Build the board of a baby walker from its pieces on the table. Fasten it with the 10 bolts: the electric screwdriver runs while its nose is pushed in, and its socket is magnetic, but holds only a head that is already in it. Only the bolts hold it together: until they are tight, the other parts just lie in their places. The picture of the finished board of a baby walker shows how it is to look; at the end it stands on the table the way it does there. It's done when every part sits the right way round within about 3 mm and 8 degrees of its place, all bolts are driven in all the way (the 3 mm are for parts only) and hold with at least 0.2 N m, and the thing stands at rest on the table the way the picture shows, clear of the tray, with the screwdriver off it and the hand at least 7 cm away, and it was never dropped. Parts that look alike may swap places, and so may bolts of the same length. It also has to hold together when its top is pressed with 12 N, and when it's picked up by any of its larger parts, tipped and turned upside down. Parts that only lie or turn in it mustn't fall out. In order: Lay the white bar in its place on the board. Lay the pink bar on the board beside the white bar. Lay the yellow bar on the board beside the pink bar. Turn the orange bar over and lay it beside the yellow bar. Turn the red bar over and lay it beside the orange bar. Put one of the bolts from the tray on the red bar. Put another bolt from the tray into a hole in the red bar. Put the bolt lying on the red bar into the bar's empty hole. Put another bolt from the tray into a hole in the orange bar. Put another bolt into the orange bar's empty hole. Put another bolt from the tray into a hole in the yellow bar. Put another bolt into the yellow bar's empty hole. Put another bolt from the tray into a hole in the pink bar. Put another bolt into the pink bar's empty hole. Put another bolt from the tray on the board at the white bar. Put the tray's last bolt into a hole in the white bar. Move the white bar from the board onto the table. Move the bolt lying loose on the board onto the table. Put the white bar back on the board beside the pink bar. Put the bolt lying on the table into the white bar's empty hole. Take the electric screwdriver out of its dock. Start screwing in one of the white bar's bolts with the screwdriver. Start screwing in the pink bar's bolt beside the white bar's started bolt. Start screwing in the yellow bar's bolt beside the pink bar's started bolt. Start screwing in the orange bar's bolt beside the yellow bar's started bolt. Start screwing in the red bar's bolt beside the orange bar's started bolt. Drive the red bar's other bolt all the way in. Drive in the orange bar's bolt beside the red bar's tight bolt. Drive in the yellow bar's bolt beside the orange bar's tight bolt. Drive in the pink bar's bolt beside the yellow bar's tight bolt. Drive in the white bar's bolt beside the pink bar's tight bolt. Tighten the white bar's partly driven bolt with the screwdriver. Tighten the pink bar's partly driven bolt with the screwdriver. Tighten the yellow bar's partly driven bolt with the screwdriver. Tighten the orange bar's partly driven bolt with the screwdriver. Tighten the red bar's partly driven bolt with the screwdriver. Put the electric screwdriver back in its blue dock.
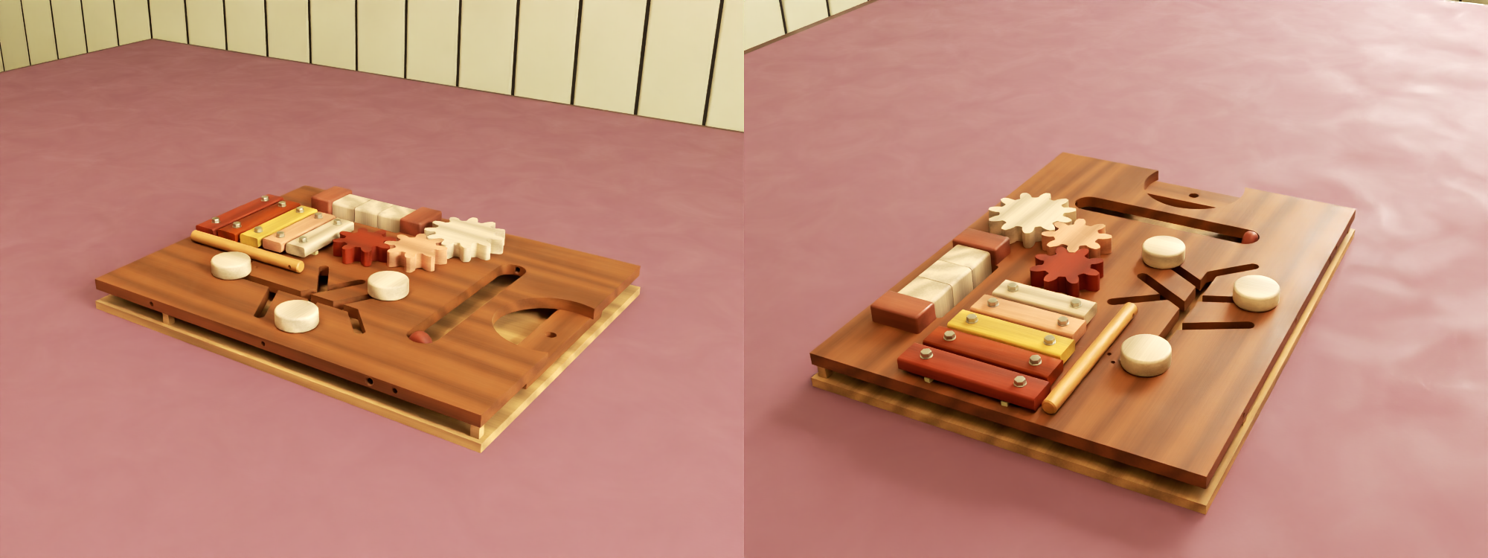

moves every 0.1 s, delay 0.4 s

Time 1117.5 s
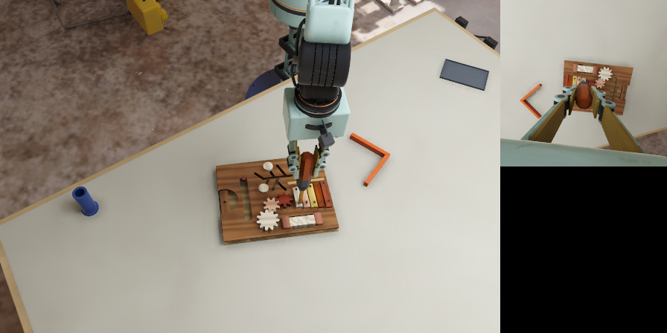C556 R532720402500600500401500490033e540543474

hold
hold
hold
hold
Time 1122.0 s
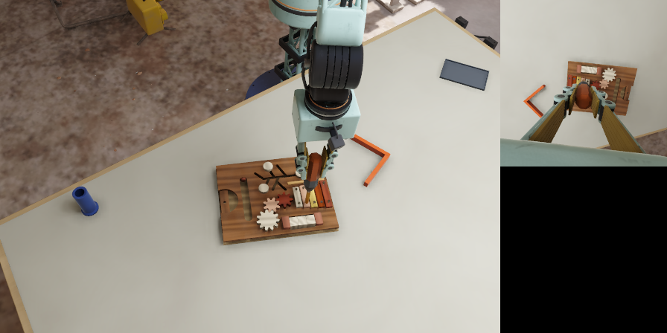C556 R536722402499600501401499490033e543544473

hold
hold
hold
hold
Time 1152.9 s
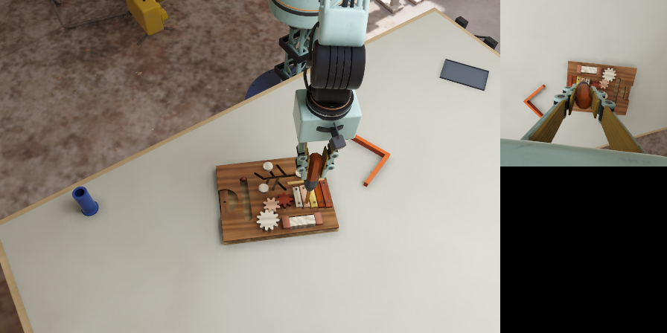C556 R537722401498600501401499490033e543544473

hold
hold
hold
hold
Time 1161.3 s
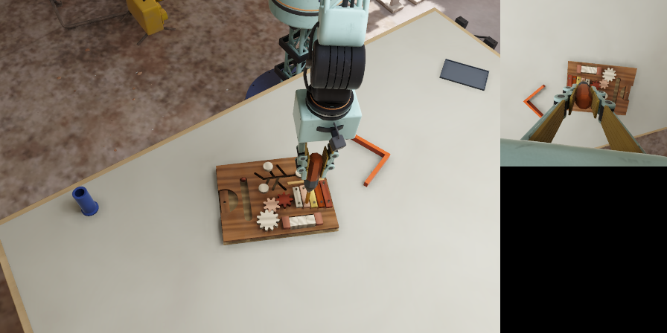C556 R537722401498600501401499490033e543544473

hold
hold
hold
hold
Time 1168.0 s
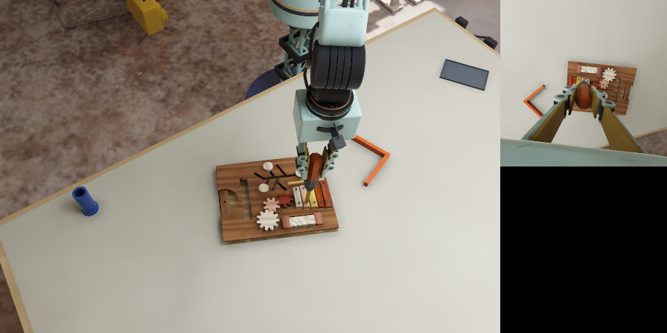C556 R537722401498600501401499490033e543544473

hold
hold
hold
hold
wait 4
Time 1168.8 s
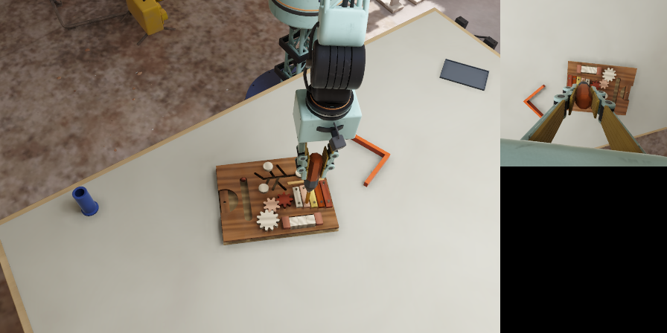C556 R537722401498600501401499490033e543544473

R500499500
R500498500
hold
R500497500
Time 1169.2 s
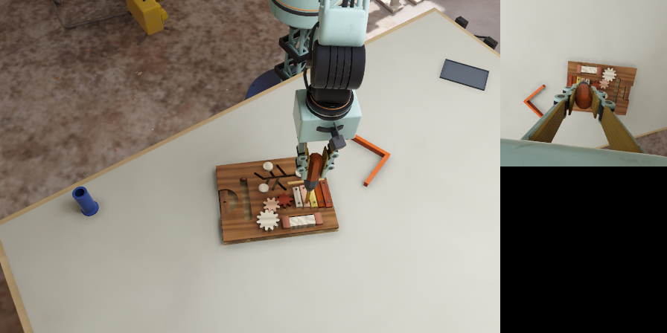C556 R537722401498600501401499490033e543544473

hold
hold
hold
hold
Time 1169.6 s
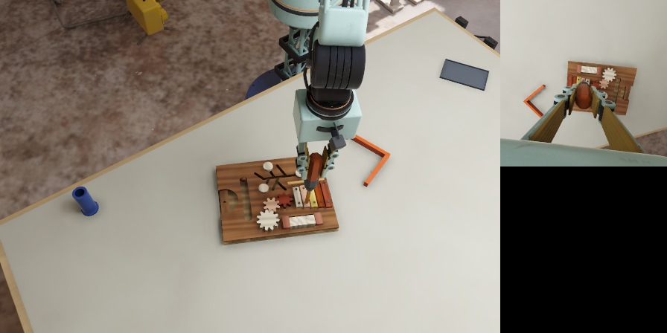C556 R537722401498600501401499490033e543544473

hold
hold
hold
hold
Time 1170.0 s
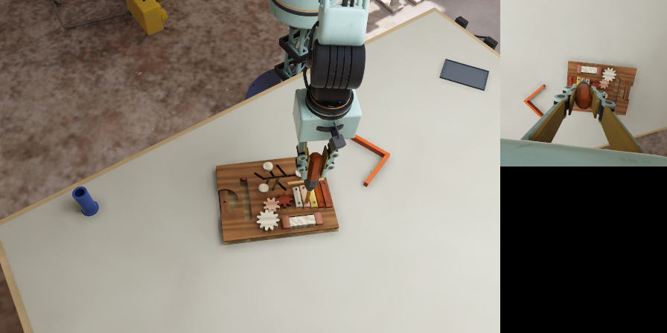C556 R537721401499600501401499490033e543544473

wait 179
R499499501
R498499501
R498500500500500499500
hold
R500501500
hold
R500502500
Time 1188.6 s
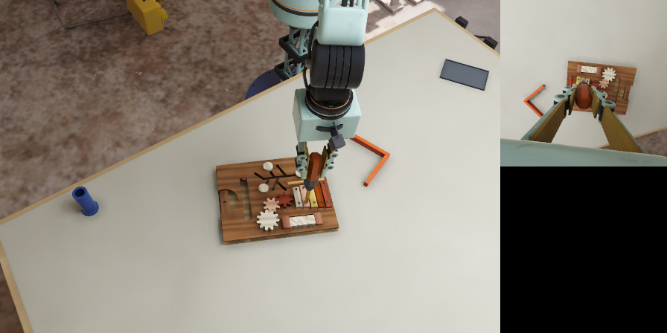C556 R536721402498600501401499490033e543544473

R500502500
hold
hold
hold
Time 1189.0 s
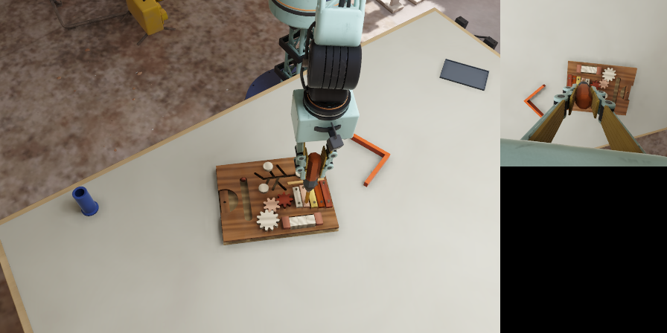C556 R536722402499600501400499490033e542544473

R500501500
R500500500
hold
hold
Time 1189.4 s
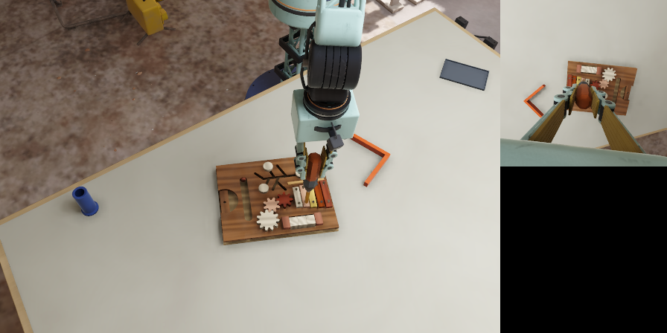C556 R536722402499600501400499490033e542544473

hold
hold
hold
hold
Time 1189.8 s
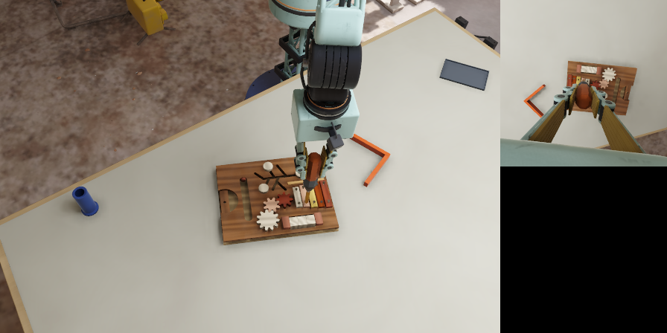C556 R536722402499600501400499490033e542544473

hold
hold
hold
hold
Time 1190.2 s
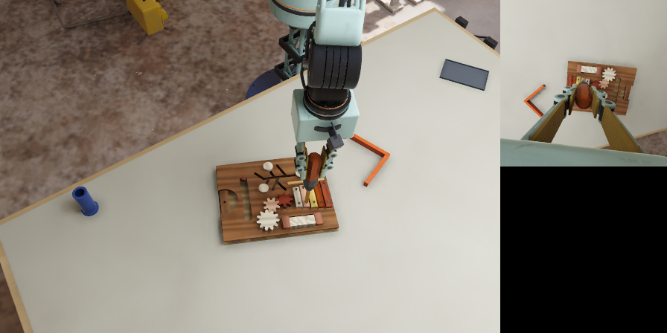C556 R536722402499600501400499490033e542544473

hold
hold
hold
hold
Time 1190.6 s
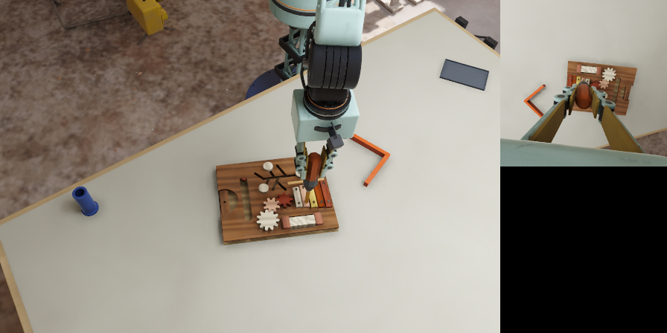C556 R536722402499600501400499490033e542544473

hold
hold
hold
hold
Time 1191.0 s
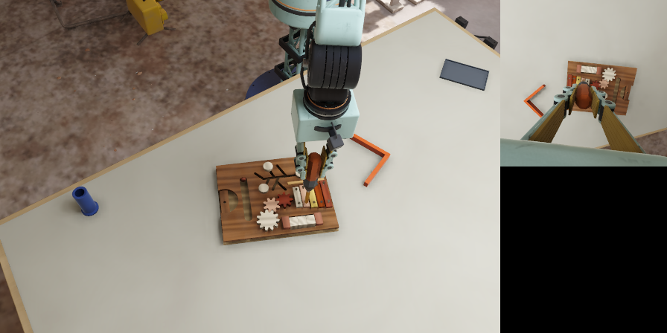C556 R536722402499600501400499490033e542544473

hold
R500500500
hold
hold
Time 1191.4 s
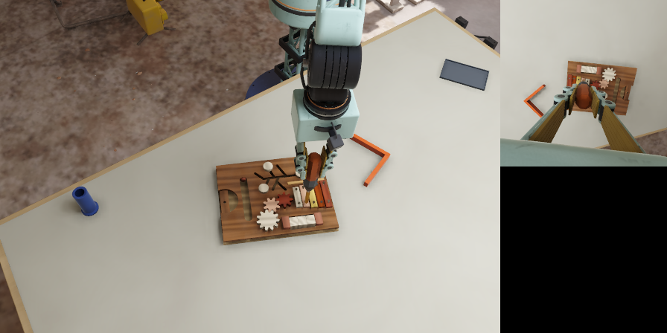C556 R536722402499600501400499490033e542544473

hold
hold
hold
hold
hold
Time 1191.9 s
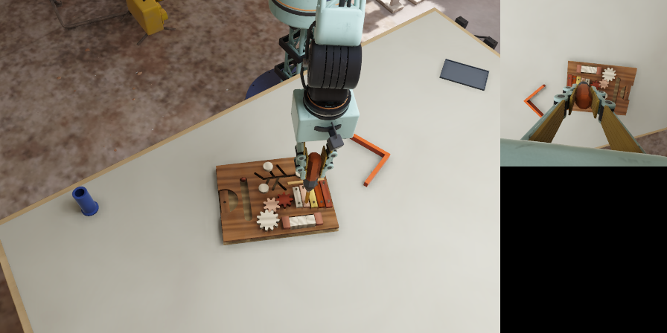C556 R536722402499600501400499490033e542544473

hold
hold
hold
hold
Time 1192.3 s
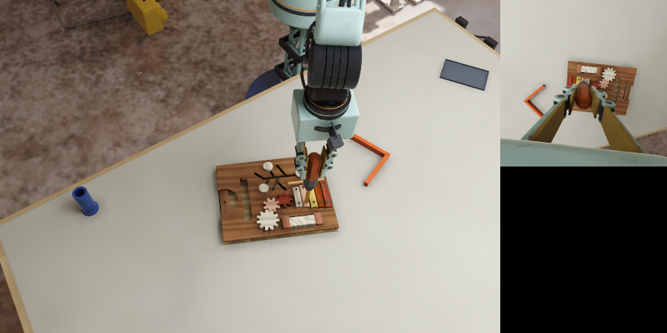C556 R536722402499600501400499490033e542544473

hold
hold
hold
hold
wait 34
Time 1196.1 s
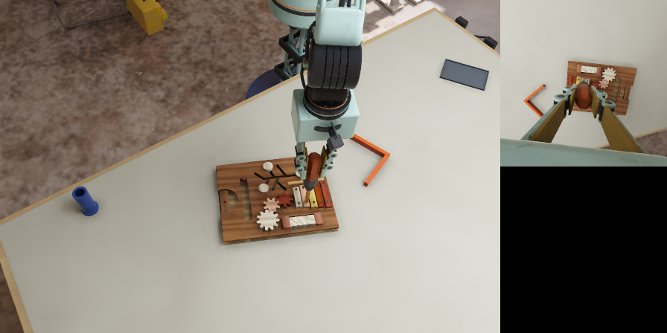C556 R536722402499600501400499490033e542544473

hold
hold
hold
hold
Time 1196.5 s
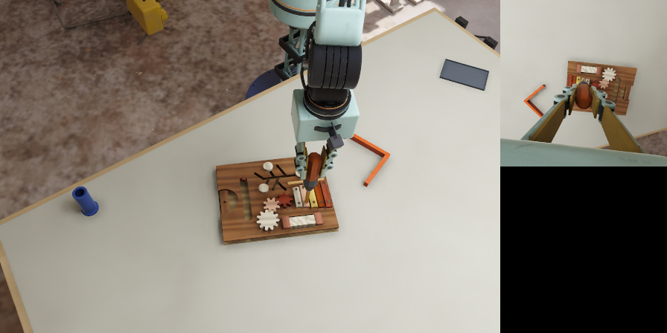C556 R536722402499600501400499490033e542544473

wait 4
R501499500499500501500
R502498501
hold
R501499500
R500500500
hold
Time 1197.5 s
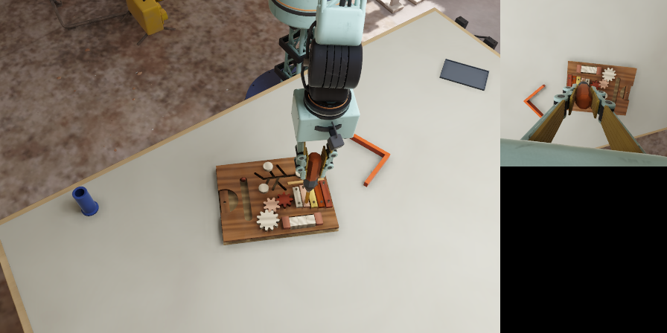C556 R536721402499600501401499490033e543544473

R500501500
hold
R500502500
hold
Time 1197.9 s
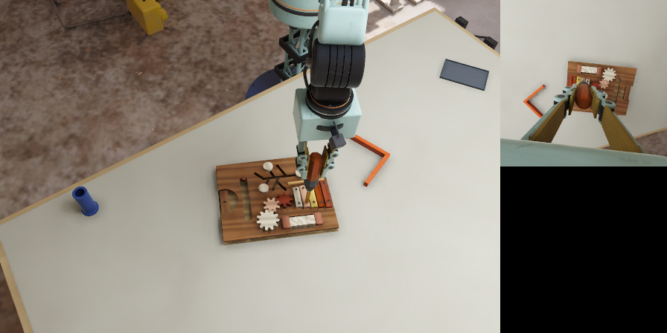C556 R537722402498600501401499490033e543544473

R500501500
R500500500
R500500500
R500500500
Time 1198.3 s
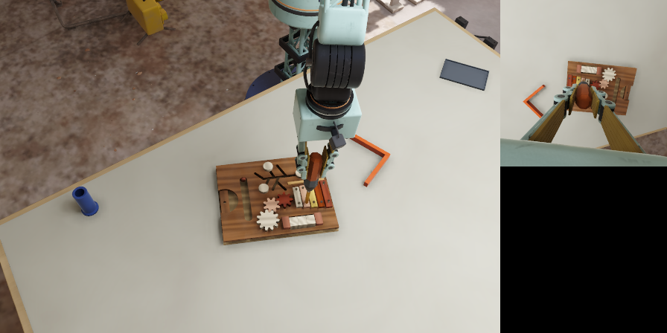C556 R537722402498600501401498490033e543544473

hold
hold
hold
hold
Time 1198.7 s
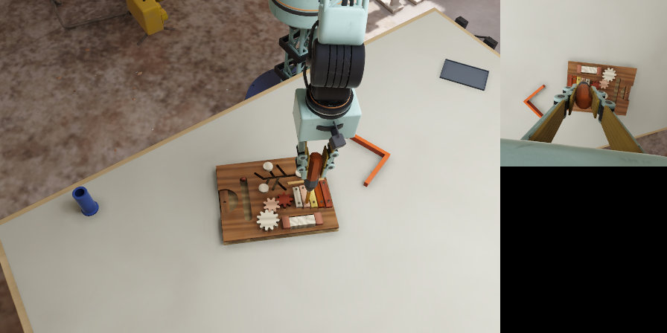C556 R537722402498600500401499490033e543544473

hold
hold
hold
hold
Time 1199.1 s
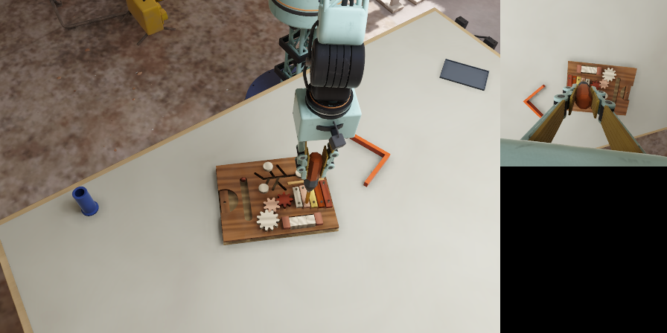C556 R537722402498600500401499490033e543544473

hold
hold
hold
hold
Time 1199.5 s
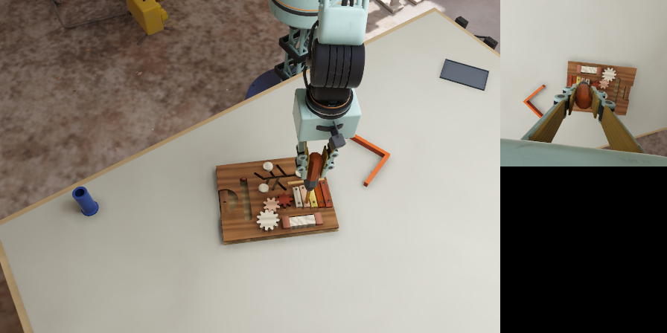C556 R537722402498600501401499490033e543544473

hold
hold
hold
hold
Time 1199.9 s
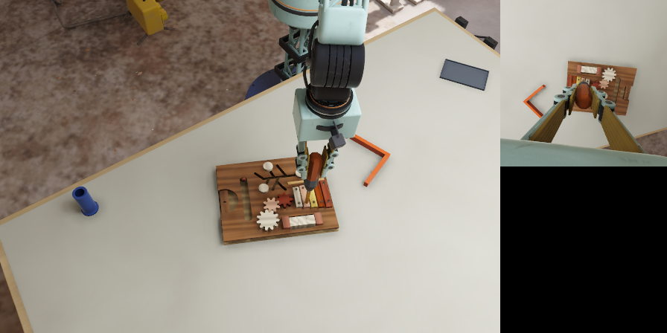C556 R537722402499600500401499490033e543544473

hold
hold
hold
hold
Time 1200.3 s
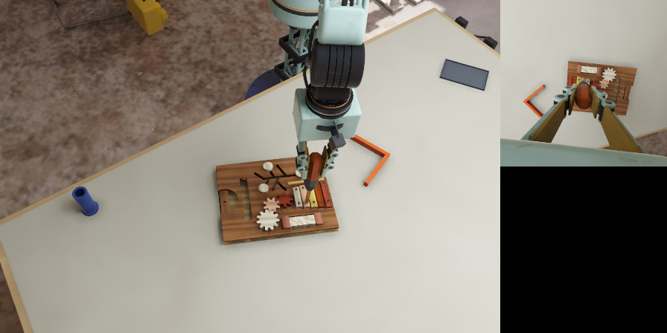C556 R537722402498600501401499490033e543544473

hold
hold
hold
hold
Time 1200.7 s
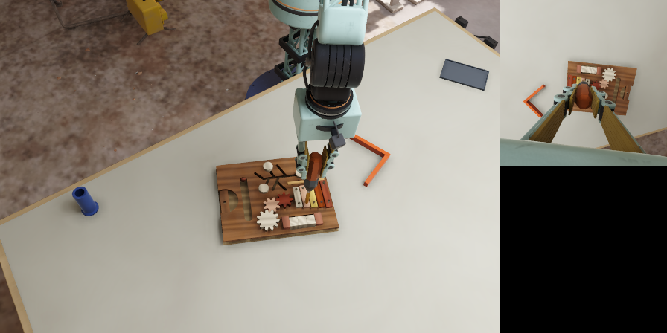C556 R537722402499600500401499490033e543544473

hold
hold
hold
hold
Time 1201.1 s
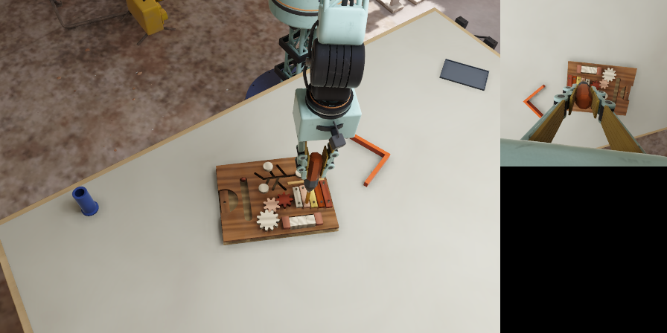C556 R537722402499600500401499490033e543544473

hold
hold
hold
hold
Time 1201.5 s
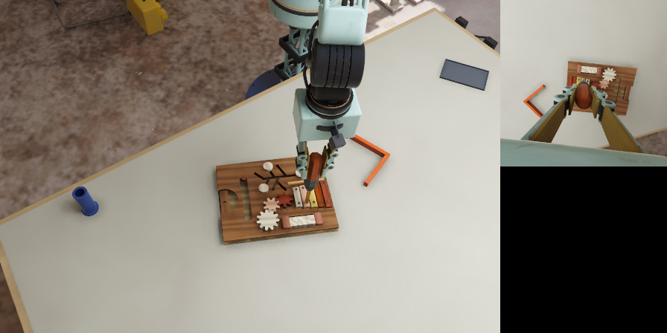C556 R537722402498600501401499490033e543544473

R500501500
R500502500
R500502500
R500502500
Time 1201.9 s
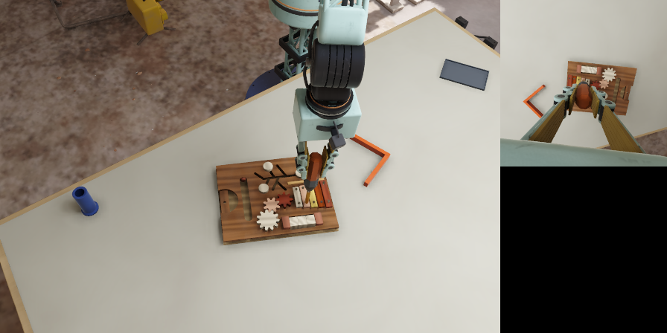C556 R537722402498600501401499490033e543544473

R500502500
R500503500
hold
hold
